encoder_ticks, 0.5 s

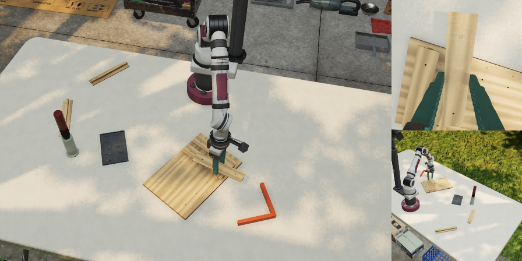R joints -17 42 97 -11 48 109, 410 130 59, -1 2 -100, 96 -28 -1, 38. Camera 1216 227 1241, -62 -14 -77, -23 97 1
1855,2525,3151,1925,2592,3288,38

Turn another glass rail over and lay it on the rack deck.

1977,2538,3152,1916,2580,3317,0
